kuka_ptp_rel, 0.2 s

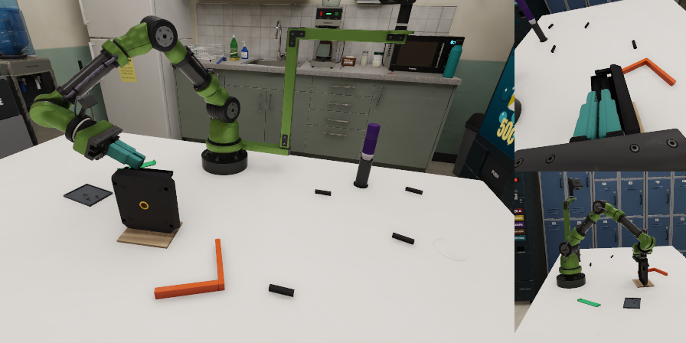R joints 24 38 -12 88 2 130 -10, 384 -64 181, -10 87 -48, 99 11 0, 6. Camera 877 353 468, -86 -22 -47, -26 96 3

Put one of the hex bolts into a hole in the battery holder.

PTP_REL {A1 -0.47, A2 0.34, A3 -0.23, A4 0.51, A5 0.91, A6 -1.04, A7 0.16}
GRIP(5.6)
